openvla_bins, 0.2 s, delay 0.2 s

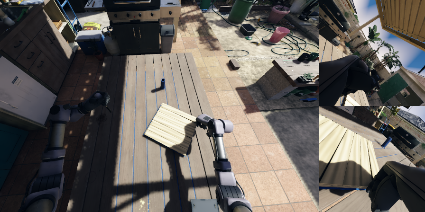R 285 140 839, -1 50 87, -55 -73 41, 0, tips 21 43 80, 20 44 123, 5 44 74, -11 40 66, -27 37 59. L -259 -37 596, 98 10 -18, -17 89 -43, 0, tips 35 -63 103, 21 -37 69, 5 -36 68, -11 -32 63, -26 -33 57. Base. Head 0 60. Camera 1581, 0 -50 -87

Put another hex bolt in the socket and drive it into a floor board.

129 128 128 128 128 128 0 128 128 128 129 129 129 128 128 128 128 128 128 128 128 128 128 128 128 128 128 128 0 128 128 128 128 128 128 128 128 128 128 128 128 128 128 128 128 128 128 128 128
